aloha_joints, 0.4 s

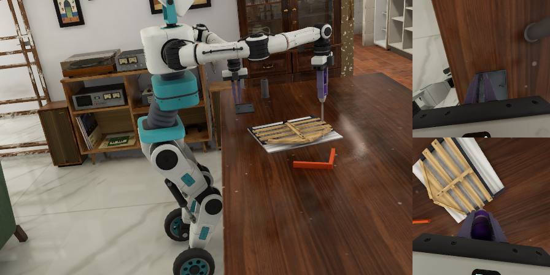R joints 91 28 -89 46 -91 92 -117, 625 -298 148, 0 0 -100, 71 71 -1, 35. L joints 87 49 -107 117 -101 74 -33, 383 195 32, 0 0 -100, 97 -23 0, 12. Torso joints 328. Base. Camera -128 -1794 663, 14 92 -37, 97 -20 -13
[1.525, 0.847, -1.866, 2.051, -1.756, 1.291, -0.572, 0.09, 1.587, 0.488, -1.548, 0.795, -1.580, 1.606, -2.044, 0.28, 0.328, 0.000, 0.000, 0.000]

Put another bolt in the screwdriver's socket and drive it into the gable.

[1.512, 0.755, -1.855, 1.926, -1.639, 1.351, -0.633, 0.09, 1.574, 0.494, -1.549, 0.804, -1.582, 1.592, -2.041, 0.00, 0.328, 0.000, 0.000, 0.000]
